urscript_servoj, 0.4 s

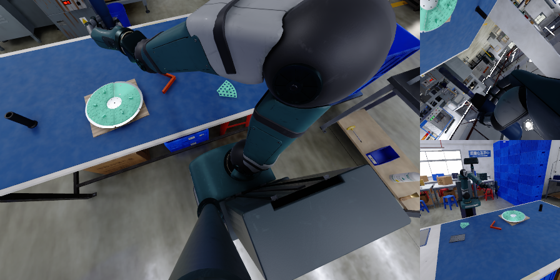R joints -33 -3 124 -31 -90, 563 290 404, 100 -6 -1, 6 100 0, 24, tips 15 27 124, 21 66 125, 4 66 125. Torso joints 510. Base. Camera -7 155 676, 34 -12 -93, -33 -95 0
servoj([-0.5826, -0.0451, 2.1635, -0.5475, -1.5625])
rq_move(192)
set_thumb([0.015, 0.027, 0.124])
set_index([0.021, 0.066, 0.125])
set_middle([0.004, 0.066, 0.125])
set_torso([0.510])
set_base([0.000, 0.000, 0.0000])

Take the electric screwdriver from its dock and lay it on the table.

servoj([-0.5688, -0.1014, 2.1115, -0.3881, -1.4848])
rq_move(231)
set_thumb([0.016, 0.050, 0.116])
set_index([0.020, 0.052, 0.120])
set_middle([0.005, 0.058, 0.122])
set_base([0.000, 0.000, -0.0001])
